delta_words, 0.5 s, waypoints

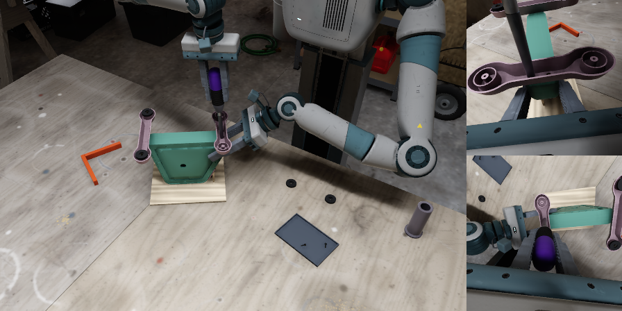R -38 652 889, 8 100 2, -98 8 20, 33. L -55 850 893, -82 57 -5, -6 0 100, 47. Base. Camera 976, 0 70 72, 100 0 0

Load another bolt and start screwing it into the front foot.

R up 1 tipaway 0 close 33 L up 1 tipaway 0 close 10 B500500500
